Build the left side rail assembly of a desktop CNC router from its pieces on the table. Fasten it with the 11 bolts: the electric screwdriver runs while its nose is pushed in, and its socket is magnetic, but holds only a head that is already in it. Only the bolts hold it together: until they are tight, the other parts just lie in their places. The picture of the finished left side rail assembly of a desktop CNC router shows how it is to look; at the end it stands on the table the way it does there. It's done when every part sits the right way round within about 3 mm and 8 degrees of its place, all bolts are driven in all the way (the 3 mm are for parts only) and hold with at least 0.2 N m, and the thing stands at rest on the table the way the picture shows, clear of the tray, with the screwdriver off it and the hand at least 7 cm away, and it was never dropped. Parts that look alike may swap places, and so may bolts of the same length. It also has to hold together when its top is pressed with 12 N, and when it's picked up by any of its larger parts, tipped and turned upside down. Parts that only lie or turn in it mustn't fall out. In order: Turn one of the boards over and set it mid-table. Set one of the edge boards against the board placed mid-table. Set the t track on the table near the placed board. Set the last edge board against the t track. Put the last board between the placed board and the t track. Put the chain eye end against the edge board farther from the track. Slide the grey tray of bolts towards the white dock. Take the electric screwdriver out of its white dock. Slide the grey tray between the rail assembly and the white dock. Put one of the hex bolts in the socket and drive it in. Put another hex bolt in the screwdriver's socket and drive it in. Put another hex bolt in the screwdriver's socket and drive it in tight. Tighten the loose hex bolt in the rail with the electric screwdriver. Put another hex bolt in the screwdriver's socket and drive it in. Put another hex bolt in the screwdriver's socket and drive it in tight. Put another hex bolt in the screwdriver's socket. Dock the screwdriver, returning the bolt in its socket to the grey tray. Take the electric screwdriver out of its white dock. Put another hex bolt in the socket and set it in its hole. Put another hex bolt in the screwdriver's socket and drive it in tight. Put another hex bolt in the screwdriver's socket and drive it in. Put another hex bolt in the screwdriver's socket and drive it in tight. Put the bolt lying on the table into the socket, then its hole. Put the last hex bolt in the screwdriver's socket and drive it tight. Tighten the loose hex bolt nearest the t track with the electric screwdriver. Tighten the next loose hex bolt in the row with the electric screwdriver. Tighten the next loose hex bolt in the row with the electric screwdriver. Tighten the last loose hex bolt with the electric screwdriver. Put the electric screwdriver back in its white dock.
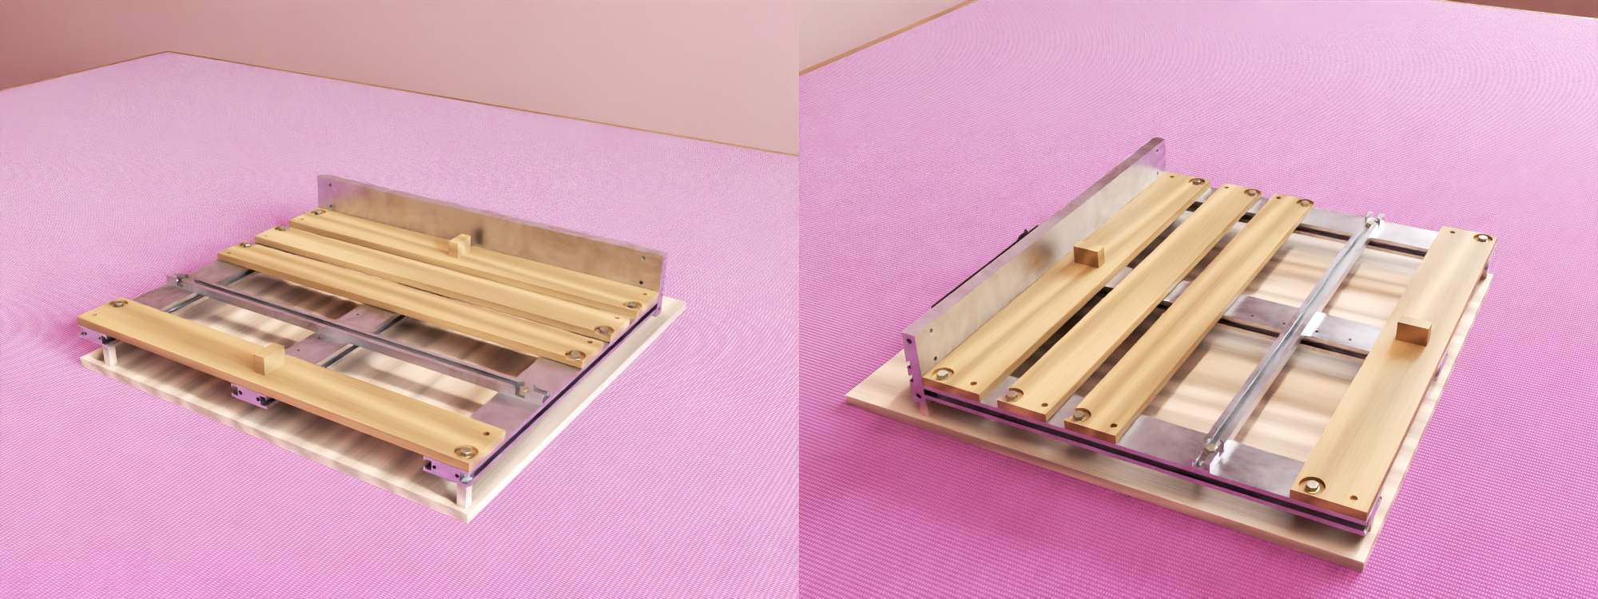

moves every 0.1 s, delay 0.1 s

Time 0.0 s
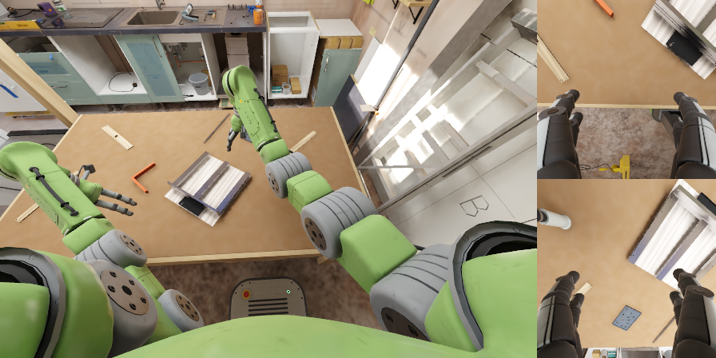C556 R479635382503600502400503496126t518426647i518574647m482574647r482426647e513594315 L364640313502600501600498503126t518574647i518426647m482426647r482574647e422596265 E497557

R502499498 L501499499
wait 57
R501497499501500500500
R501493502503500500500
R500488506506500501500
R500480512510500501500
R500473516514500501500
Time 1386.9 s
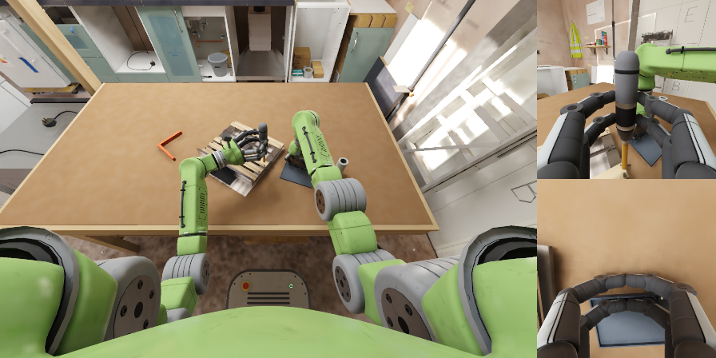C558 R532670377499600505591502459000t518493630i518506630m482507630r482493630e541599298 L492624368588499548548501412023t518519646i518480646m482480646r482519645e448630260 E500558

Lt501470484m500544474
hold
hold
hold
hold
R500496499t500503498i500495496m500494497r500506497
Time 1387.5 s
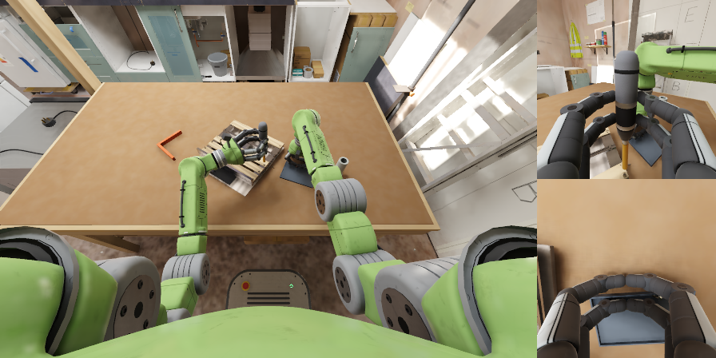C558 R532669377499600505591502459000t518493630i518506630m482507630r482493630e541599298 L492623368588498548548501412023t519519646i518480646m482480646r482519645e448630260 E500558

R500492499t500506497i500491494m500490495r500510495
R500490498t500507496i500490493m500489493r500511493
R500490498i500490494e500500500
R500492499r500511493 Le500497501
R500496499e500501501
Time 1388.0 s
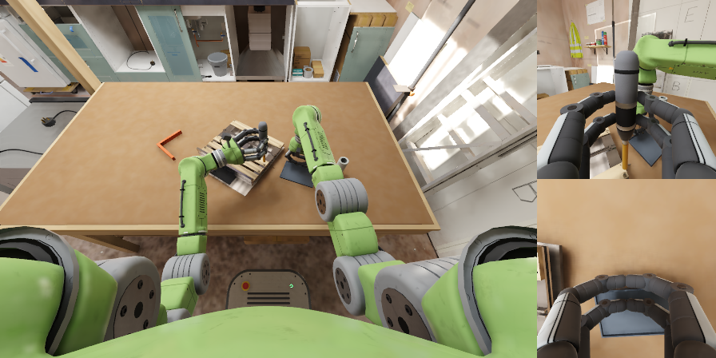C558 R532664377499600505591503459000t518494629i518505629m482507630r482493630e541597297 L492622368588499548548501412023t519519646i518480646m482480646r482519645e448630260 E500558

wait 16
Li501545471
hold
hold
Lm501543474
Lm501543474
Li501545471r501459475
Li501545471r501459475
Li501545471r501459475
Li501545471r501459475
R500497499500499501500 Li501545471r501459475
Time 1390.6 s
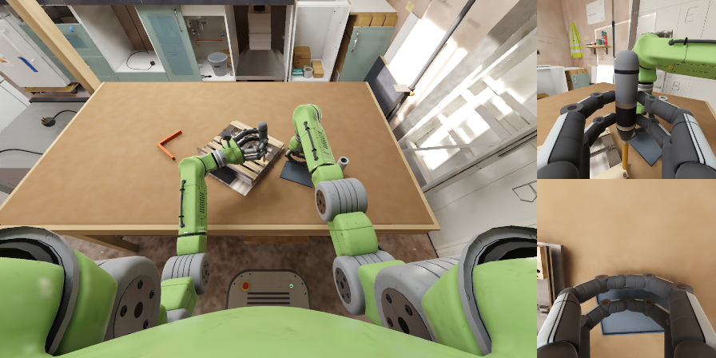C558 R532664377499600505591502459000t518494629i518505629m482507630r482493630e541598297 L492622368588498548548501412023t519519646i518480646m482480646r482519645e448630260 E500558

R500495499500497502500 Li501545471r501459475
R499493499501489503500 Li501545471r501459475
R496491499502478506500 Li501545471r501459475
R493491498503467509500 Li501545471r501459475
R491493498505459512500 Li501545471r501459475
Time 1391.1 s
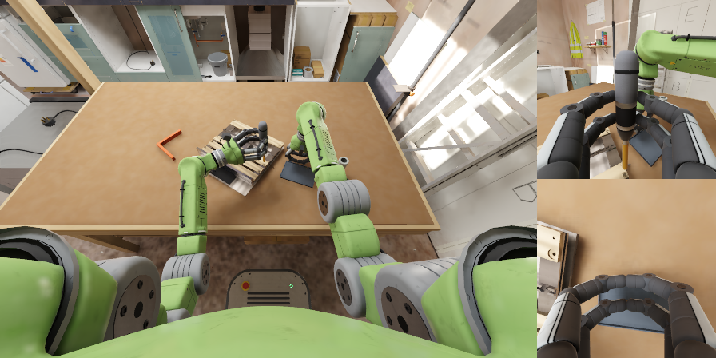C558 R531661377491599506598510482000t518494629i518505629m482507630r482493630e542598296 L492622367588498548548501412023t519519646i518480646m482480646r482519645e448630260 E500558

R491493498509455513500 Li501545471r501459475
R492492499512453513500 Lt499470485i501545471r501459475
R492489500516453512500e510512498 Li501545471r501459475
R492488501519455512500 Lm501544474r501459474e500500502
R492486500522456511500 L501497503i501545471m501544474r501459475
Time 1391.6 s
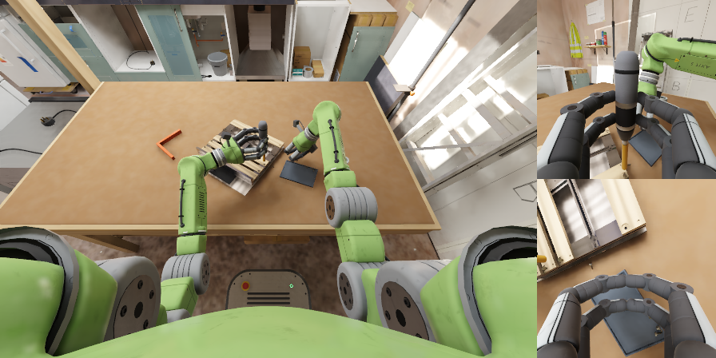C558 R526655377464593508573523565000t518494629i518505629m482507630r482493630e547601294 L492621368588499548548501412023t518519646i518480646m482480646r482519645e448629261 E500558

R494485500526458510500 L503494508i501545471m501544474r501459475
R494488499529460510500 L505492518500499500500i501545471m501544474r501459475
R494486500531461509500 L507487529500498500500i501545471m501544474r501459475
R496486501534463507500 L509485537500497500500i501545471m501544474r501459475
R498486501537466506500 L511484541500496500500t501470484i501545471m501544474r501459475
